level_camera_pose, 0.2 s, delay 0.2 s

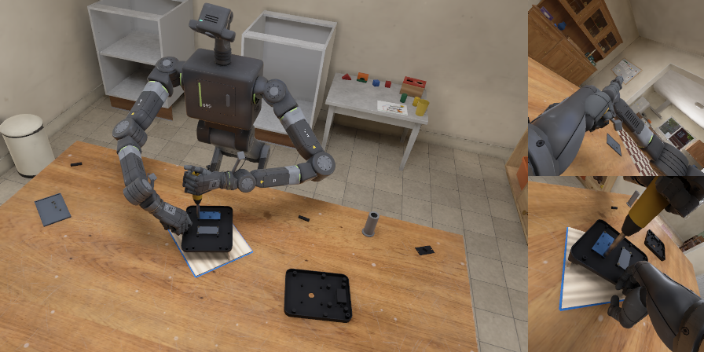R -229 1068 940, 0 100 0, 100 0 -1, 4, tips 17 33 107, 18 61 108, 6 44 74, -10 40 66, -22 39 59. L -218 863 1025, -93 -9 34, 32 20 93, 0, tips 66 -95 80, 21 -36 70, 5 -33 66, -11 -35 71, -29 -43 73. Base. Camera 1126, 5 65 76, 100 -7 0
R443767485500600500600500499004t500500500i500500500m500500500r500500500l500500500 L446716506407491534532520593000t500500500i500500500m500500500r500500500l500500500 B500500500

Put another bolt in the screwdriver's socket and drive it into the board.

R443767485500600500600500499005i500502501m500499500 L446717506407490534532519593000t499499501i500500497m500497495r500499495l500500498
